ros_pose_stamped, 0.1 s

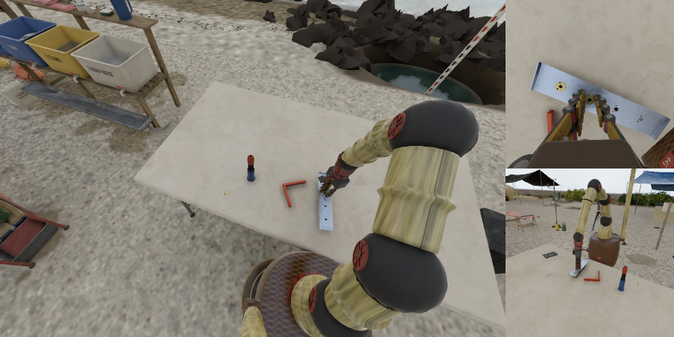R 510 -102 69, -1 -1 -100, -90 -45 1, 21. Base. Camera 46 201 948, 52 8 -85, 16 -99 0
pose: {position: {x: 0.5095, y: -0.1016, z: 0.0685}, orientation: {x: 0.850, y: -0.527, z: -0.002, w: 0.007}}
gripper: {position: 0.0209}
base: {forward: 0.0000, left: 0.0000, turn_left: 0.000}

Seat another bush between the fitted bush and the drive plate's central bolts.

pose: {position: {x: 0.5091, y: -0.1021, z: 0.0675}, orientation: {x: 0.850, y: -0.527, z: -0.003, w: 0.000}}
gripper: {position: 0.0177}
